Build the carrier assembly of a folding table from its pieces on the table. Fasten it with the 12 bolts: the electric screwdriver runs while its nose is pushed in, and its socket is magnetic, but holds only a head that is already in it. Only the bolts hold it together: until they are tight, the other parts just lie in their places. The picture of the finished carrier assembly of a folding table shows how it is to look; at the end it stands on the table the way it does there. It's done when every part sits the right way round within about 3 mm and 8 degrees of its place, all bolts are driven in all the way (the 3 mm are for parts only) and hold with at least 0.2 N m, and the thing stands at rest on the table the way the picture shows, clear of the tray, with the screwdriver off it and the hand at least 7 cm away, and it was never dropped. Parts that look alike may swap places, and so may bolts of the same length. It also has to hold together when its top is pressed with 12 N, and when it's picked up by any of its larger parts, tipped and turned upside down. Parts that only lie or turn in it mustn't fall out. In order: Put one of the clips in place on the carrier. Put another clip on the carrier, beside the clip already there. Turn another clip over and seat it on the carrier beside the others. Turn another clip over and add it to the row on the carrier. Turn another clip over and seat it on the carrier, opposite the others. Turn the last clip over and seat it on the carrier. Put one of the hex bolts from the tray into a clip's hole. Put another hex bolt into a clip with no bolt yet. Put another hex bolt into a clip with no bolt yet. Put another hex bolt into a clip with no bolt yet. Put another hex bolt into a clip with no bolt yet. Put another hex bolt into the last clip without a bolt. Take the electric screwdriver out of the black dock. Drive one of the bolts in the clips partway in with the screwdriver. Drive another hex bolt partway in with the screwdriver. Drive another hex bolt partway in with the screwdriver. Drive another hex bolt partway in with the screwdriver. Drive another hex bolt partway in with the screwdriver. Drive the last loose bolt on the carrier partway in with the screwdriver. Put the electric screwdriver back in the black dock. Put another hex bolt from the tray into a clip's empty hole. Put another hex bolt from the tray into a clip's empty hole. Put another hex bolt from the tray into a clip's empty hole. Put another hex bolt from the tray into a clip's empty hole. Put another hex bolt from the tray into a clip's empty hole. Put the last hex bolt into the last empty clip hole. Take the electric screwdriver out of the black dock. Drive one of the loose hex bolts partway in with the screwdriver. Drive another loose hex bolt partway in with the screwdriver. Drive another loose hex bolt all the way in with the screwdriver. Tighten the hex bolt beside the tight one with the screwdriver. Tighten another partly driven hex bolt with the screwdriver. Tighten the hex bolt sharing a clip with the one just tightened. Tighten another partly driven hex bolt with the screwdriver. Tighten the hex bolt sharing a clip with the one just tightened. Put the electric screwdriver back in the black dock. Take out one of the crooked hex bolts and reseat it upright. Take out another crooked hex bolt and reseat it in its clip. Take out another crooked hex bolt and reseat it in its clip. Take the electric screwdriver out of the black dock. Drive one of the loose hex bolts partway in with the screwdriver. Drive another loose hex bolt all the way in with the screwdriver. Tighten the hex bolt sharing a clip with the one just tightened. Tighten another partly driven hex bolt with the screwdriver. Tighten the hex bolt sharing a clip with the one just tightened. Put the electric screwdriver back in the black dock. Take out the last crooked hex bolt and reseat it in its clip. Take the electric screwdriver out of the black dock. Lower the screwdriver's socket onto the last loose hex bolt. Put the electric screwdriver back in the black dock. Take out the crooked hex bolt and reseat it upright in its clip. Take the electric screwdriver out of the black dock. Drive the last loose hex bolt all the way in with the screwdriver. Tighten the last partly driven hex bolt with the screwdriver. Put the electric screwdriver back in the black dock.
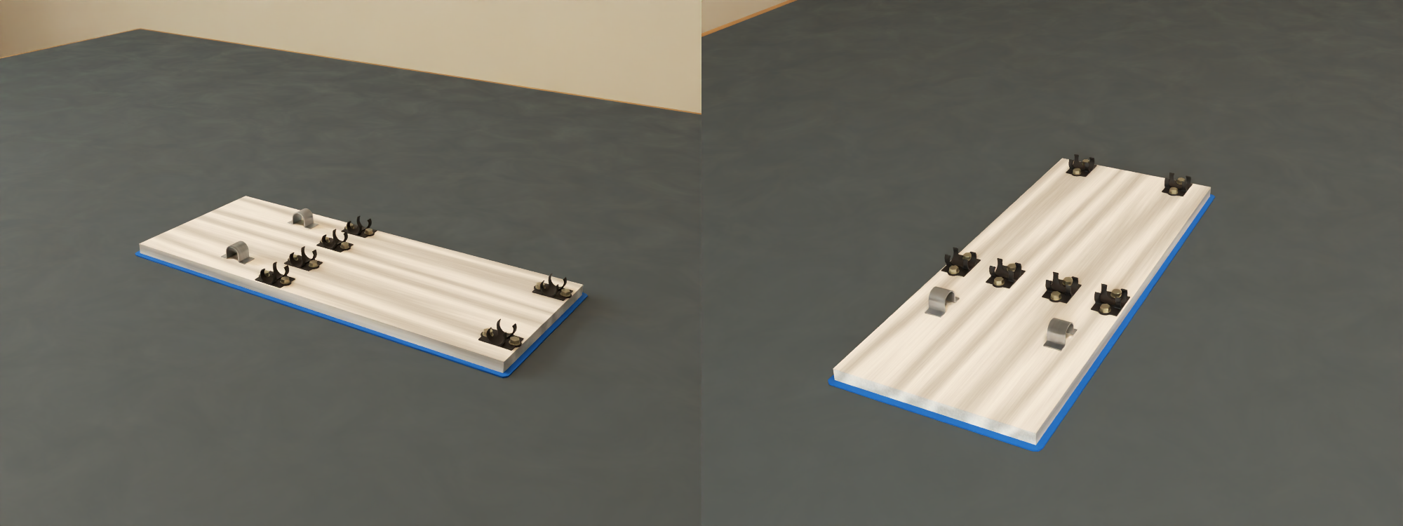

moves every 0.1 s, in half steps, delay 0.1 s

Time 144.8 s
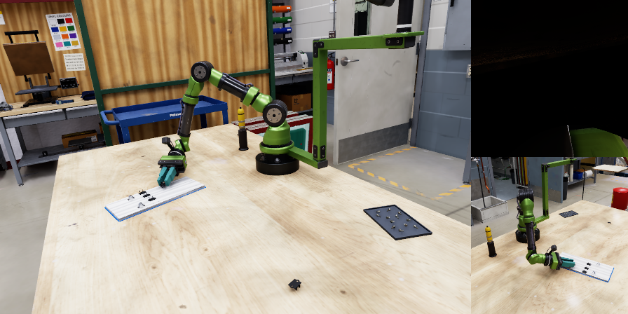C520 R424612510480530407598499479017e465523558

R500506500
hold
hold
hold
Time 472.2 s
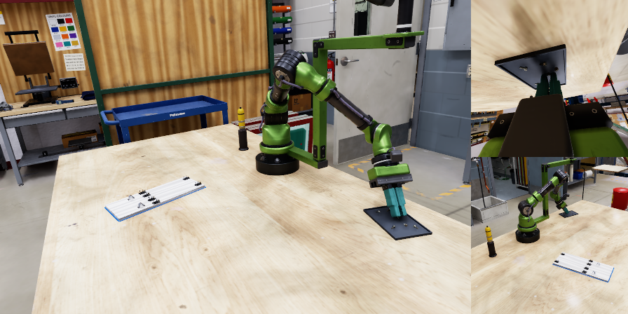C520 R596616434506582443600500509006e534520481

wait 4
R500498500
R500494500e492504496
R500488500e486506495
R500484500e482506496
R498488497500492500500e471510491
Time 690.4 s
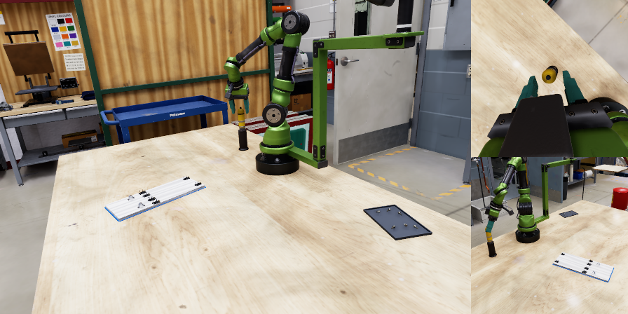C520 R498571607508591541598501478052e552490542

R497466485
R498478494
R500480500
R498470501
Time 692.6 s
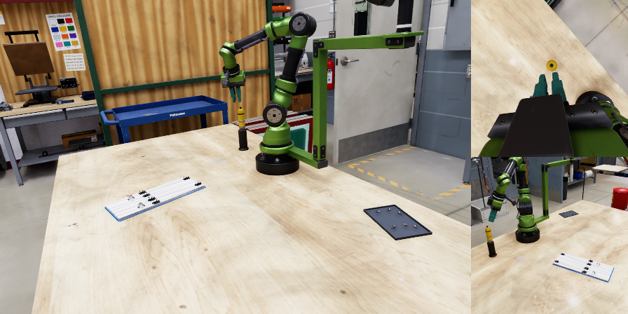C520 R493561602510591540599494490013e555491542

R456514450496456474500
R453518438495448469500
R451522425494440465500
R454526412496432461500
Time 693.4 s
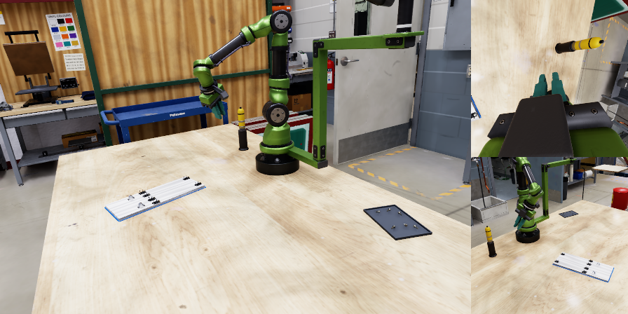C520 R476571565520584551546446571013e534487545

R513536375500406436500
R531536376502404432500
R548534382506402429500
R560532388510400429500e451512439
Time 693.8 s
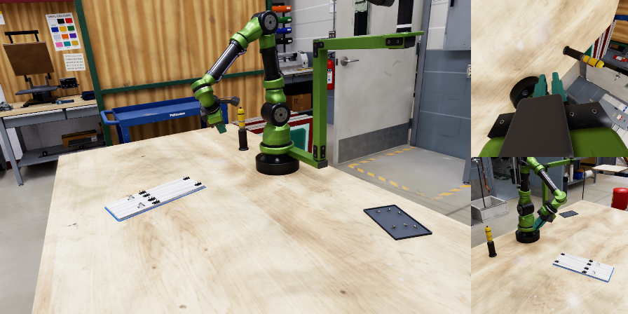C520 R482578539517572567462442572013e520488538

R567532392513398426500
R570534385513394426500
R570540368506388426500
R576552339498382425500e489538399
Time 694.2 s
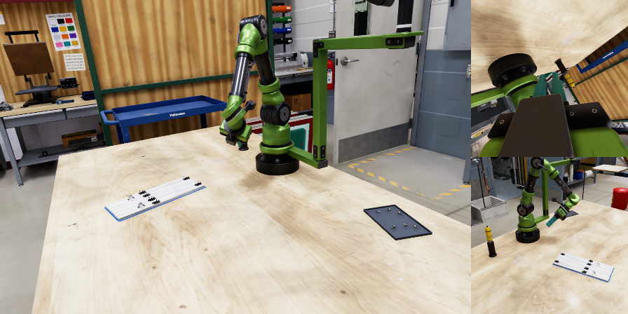C520 R497586514493562578403477510013e512493520

R587564313488382425500
R605566303480388428500
R620560312476398433500
R634550327474408440500e525548425
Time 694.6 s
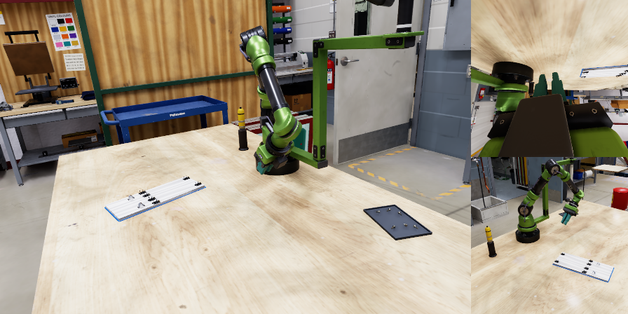C520 R519599475473579555428521434013e513504499

R644540344475416444500
R652530363477424448500
R653522384476430450500
R648516405477436455500
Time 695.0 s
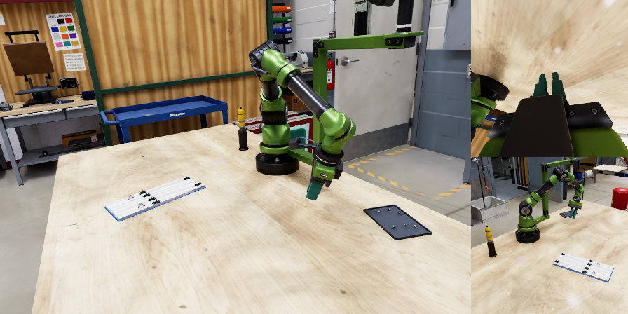C520 R550606446483595528486526404013e520515486

R639510419479444461500
R625504434481452464500
R610502448482460468500
R594500459484468475500
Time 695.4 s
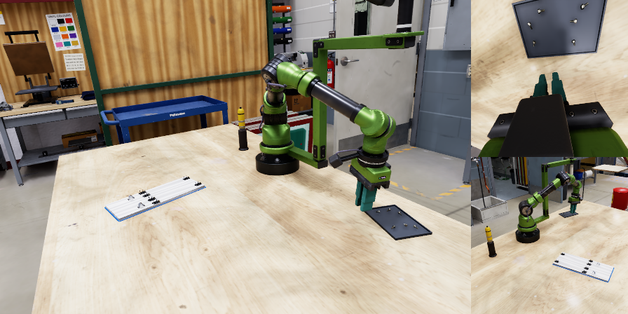C520 R578607433501599513527512405013e527523478

R577498467488474479500
R558498475491480484500
R539498482492488489500
R523498491495494494500
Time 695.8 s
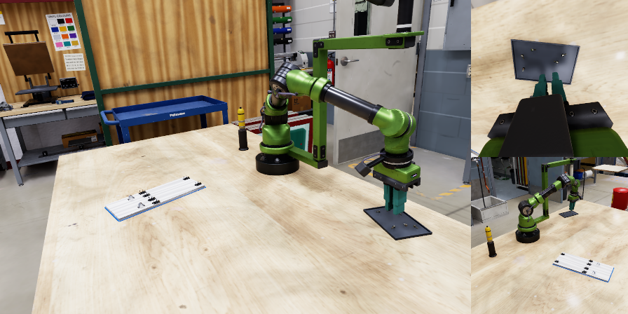C520 R591607428511599507543502410013e532528476

R508500497498498497500
hold
hold
R499500498
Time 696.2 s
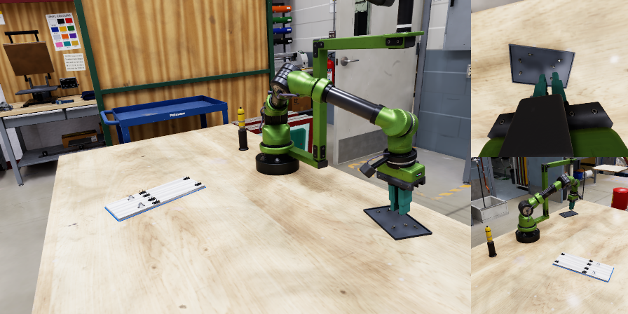C520 R592607427513599506544500410013e532528476

hold
R500504500
R500508500e494510495
R498514501
R498518501e491518491
R500522500
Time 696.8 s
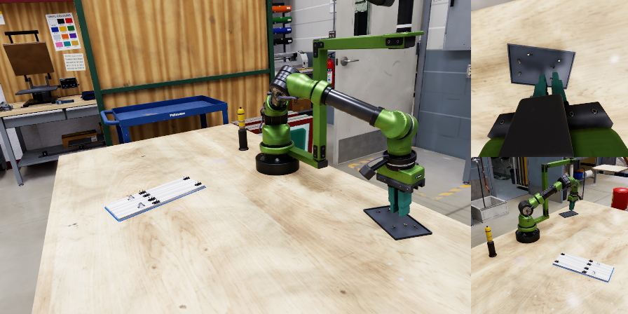C520 R592609427513599506544500410013e530531474

R500524500e493522490
R502518499
R500512500e493516493
R500506500
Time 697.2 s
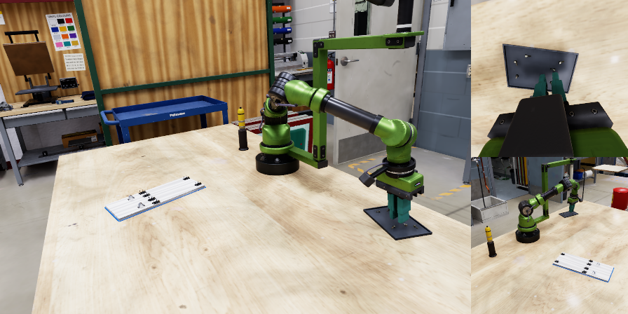C520 R592613427513599506544500410013e529534473

hold
hold
hold
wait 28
R500500500502500499500
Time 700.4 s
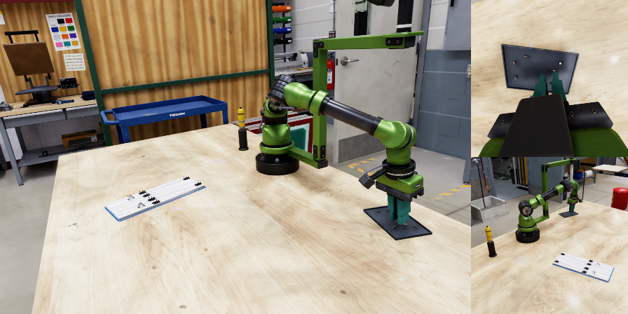C520 R592614427513599506544500410013e529535473

R499500498502500496500
R499500498505500489500
R497500500509498481500
R494500499511498475500
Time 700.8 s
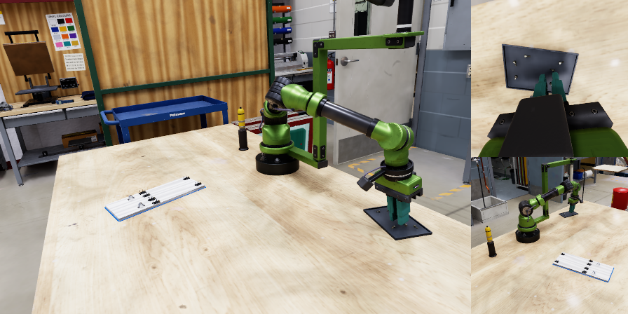C520 R592614427520597510544500410013e525537472

R495500496514500472500
R496502498512500476500
R497502500509500481500
R499504498
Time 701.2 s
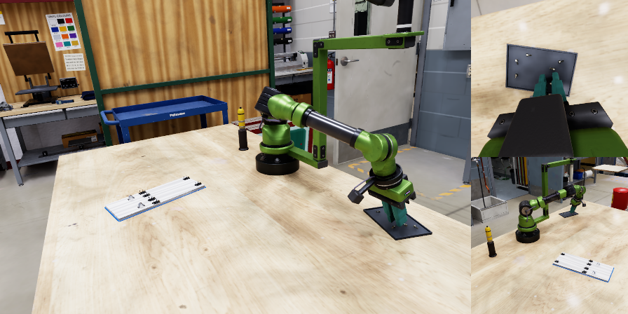C520 R591614427536591518544500410013e518543471

R499506498502500496500
R500508500
R500508500
R500508500
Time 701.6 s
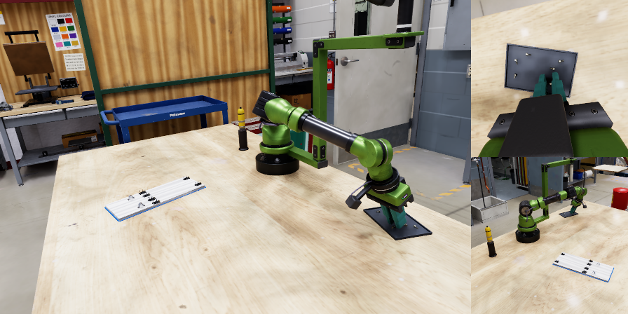C520 R591616426538590519544500410013e517544470

hold
hold
hold
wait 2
Re525464507
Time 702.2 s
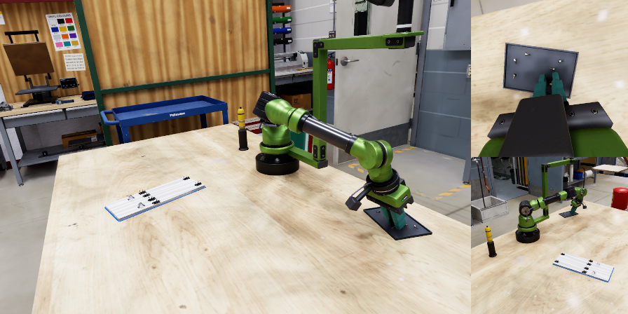C520 R591616426538591519544500410013e517544470

hold
hold
hold
hold
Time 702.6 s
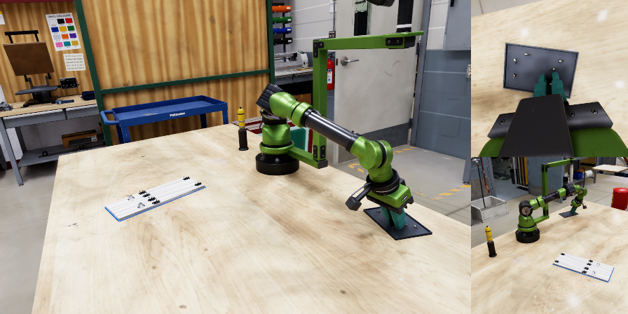C520 R591616426538591519544500410013e520540471

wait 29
R500500500500500500495
hold
hold
hold
R500500500500500500497
R500500500500500500497
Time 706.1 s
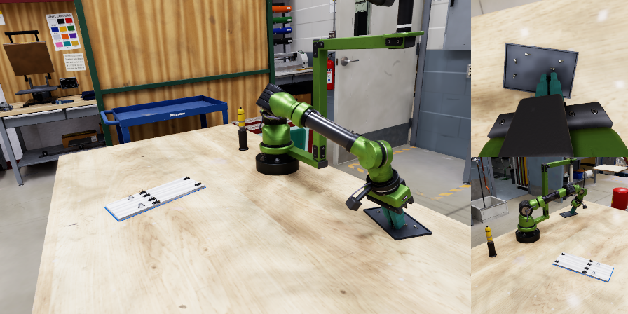C520 R591616426538591519544500410007e520540471

hold
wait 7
R500498500
R500494500
R500488500
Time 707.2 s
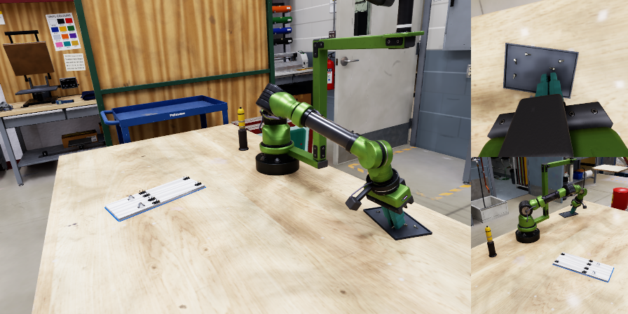C520 R591616426538591519544500410006e520540471

R500484500
R500488500500504500500
R501494502500512500500
R500498503500528500500
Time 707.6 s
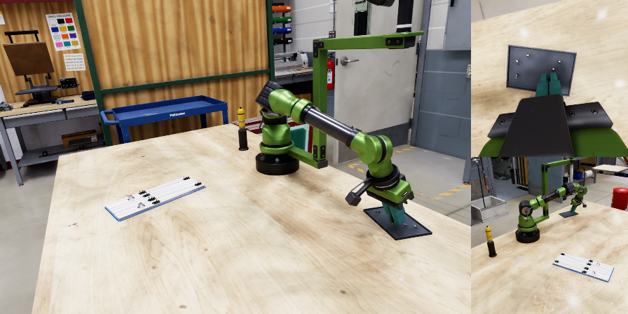C520 R591613427539591517541500409006e520538472

R500500503500548500500
R499500506500566500500
R499500508500578500500
R496500508500586500500
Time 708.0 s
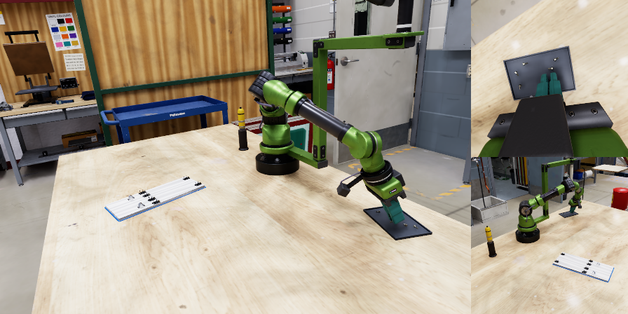C520 R591613428542591499497500400006e516528477

R494500509500590500500
R494500509500588500500
R493500510500586500500
R491498509502576499500e570450543
